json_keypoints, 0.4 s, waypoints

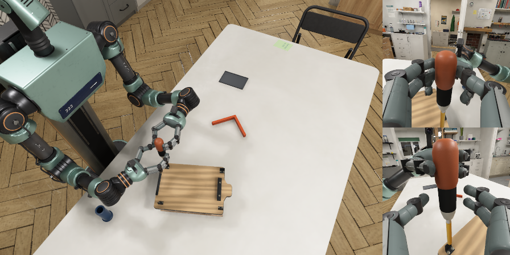R 493 -20 239, 28 96 -1, 96 -28 0, 55, tips 0 -37 145, 12 36 146, -12 36 146. L 496 -9 288, 6 -100 -2, -100 -6 1, 27, tips 0 21 145, 12 -23 146, -12 -23 146. Base. Camera 869 -334 1088, -32 46 -83, 86 51 -5
{"right": {"points": [459.4, -135.2, 240.1, 457.2, -9.4, 239.4, 529.4, -30.7, 239.3], "thumb": [0.0, -36.8, 144.9], "index": [11.5, 35.6, 146.5], "middle": [-11.5, 35.7, 146.3]}, "left": {"points": [489.3, 111.3, 290.3, 472.3, -9.8, 288.0, 519.6, -7.2, 287.6], "thumb": [0.0, 21.2, 145.1], "index": [11.5, -23.2, 146.2], "middle": [-11.5, -23.3, 146.3]}, "base": [0.0, 0.0, 0.000]}

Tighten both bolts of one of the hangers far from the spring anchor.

{"right": {"points": [450.4, -138.4, 233.5, 453.3, -12.6, 235.8, 525.1, -37.1, 234.8], "thumb": [0.0, -37.1, 144.9], "index": [11.5, 36.0, 146.5], "middle": [-11.5, 36.0, 146.3]}, "left": {"points": [491.4, 104.9, 288.4, 476.5, -15.2, 283.9, 509.2, -14.8, 283.7], "thumb": [0.0, -10.1, 129.8], "index": [11.5, 5.5, 133.4], "middle": [-11.5, 4.4, 134.4]}, "base": [0.1, 0.2, 0.000]}
